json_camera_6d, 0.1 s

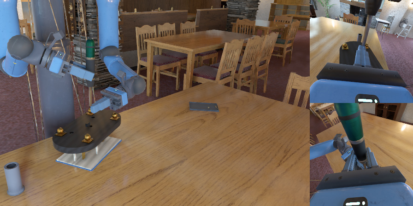R -217 -96 938, 88 34 32, 18 38 -91, 30. L -214 18 995, -63 41 -66, -77 -27 57, 0. Base. Camera 573, 3 -92 -38
{"right": {"position": [-0.217, -0.096, 0.938], "rotation": [0.431, -0.860, -0.274, 0.180, 0.380, -0.907], "gripper": 0.030}, "left": {"position": [-0.214, 0.018, 0.995], "rotation": [-0.058, -0.869, -0.491, -0.773, -0.272, 0.573], "gripper": 0.000}, "base": [0.000, 0.000, 0.000]}

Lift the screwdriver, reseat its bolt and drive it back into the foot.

{"right": {"position": [-0.217, -0.097, 0.938], "rotation": [0.430, -0.860, -0.276, 0.180, 0.381, -0.907], "gripper": 0.000}, "left": {"position": [-0.214, 0.018, 0.995], "rotation": [-0.058, -0.871, -0.487, -0.773, -0.269, 0.574], "gripper": 0.000}, "base": [0.000, 0.000, 0.000]}
